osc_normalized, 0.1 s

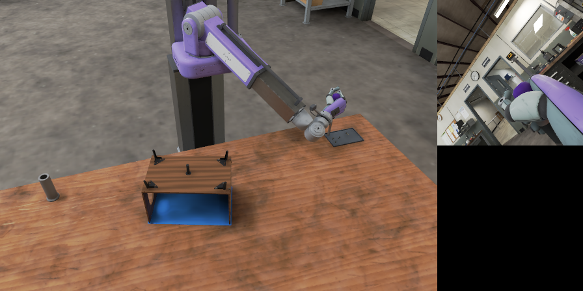R 416 473 201, -94 32 13, 35 88 32, 0, tips 36 65 101, 19 31 74, 5 29 74, -8 26 69, -20 27 69. Base. Camera 1567 -364 1031, -74 20 -64, 29 96 -3

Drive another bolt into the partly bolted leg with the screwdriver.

[0.001, 0.000, 0.013, 0.000, 0.000, 0.000, 1.00, 0.000, 0.000, 0.000, 0.000, 0.000, 0.000, 0.000, 0.000, 0.000, 0.000, 0.000, 0.000, 0.000, 0.000, 0.000, 0.000, 0.000, 0.000]
